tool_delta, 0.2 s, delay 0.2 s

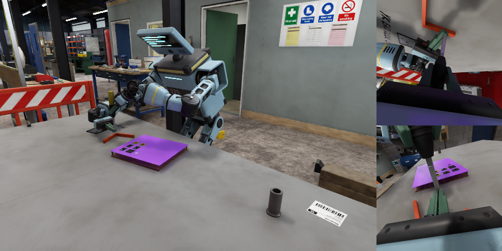R -437 453 1256, 76 24 -60, -62 0 -79, 1. L -428 339 1249, -70 70 14, -19 0 -98, 30. Base. Camera 523, 0 32 95, 100 0 0

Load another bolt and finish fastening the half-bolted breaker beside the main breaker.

R501500500500500500499 L501500500524500524470 B500500500
